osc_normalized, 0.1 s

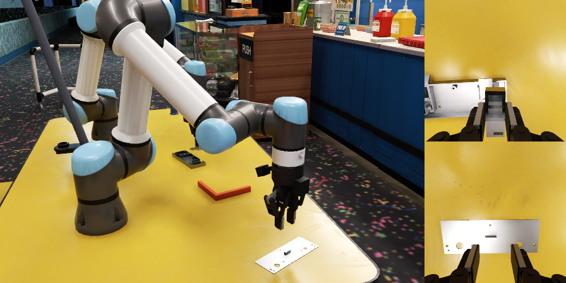R 521 -691 96, -1 2 -100, 89 45 0, 35. L 420 -57 97, 0 -5 -100, 28 -96 5, 21. Camera 167 -1568 618, 19 93 -32, 98 -21 -3

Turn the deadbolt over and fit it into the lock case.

[-0.003, -0.020, -0.046, -0.006, -0.002, 0.010, 0.18, -0.015, 0.015, -0.056, 0.017, -0.004, 0.007, 0.61]
